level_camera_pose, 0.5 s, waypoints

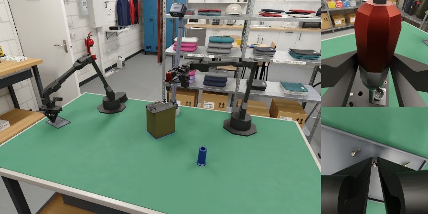R -716 725 1219, 0 100 1, -98 0 22, 6. L 48 425 1165, -74 31 -59, -63 -2 78, 33. Camera 1507, 0 45 89, 100 0 0
R321681555500600501402500522006 L512606541426531441437498578033

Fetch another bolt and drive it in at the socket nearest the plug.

R321682555500600501402500522005 L512606541426531441437498578023
